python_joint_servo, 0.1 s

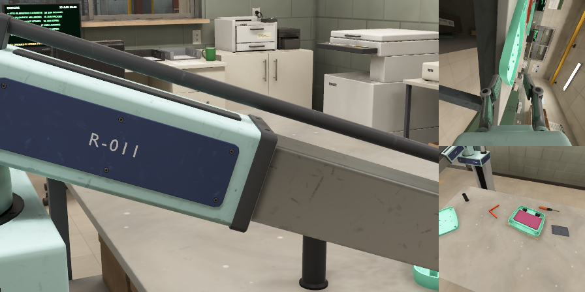R joints 18 71 266 266 71 -103 -33, 939 -77 43, -1 98 -21, -18 21 96, 45. Torso joints 675. Base. Camera 68 -632 473, 39 89 -23, 91 -41 -1
arm.servo_j([0.321, 1.248, 0.266, 0.266, 1.240, -1.802, -0.570])
arm.gripper.move(0.045)
torso.move(0.675)
base.move(0.000, 0.000, 0.000)

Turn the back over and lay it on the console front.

arm.servo_j([0.327, 1.202, 0.277, 0.277, 1.404, -1.870, -0.424])
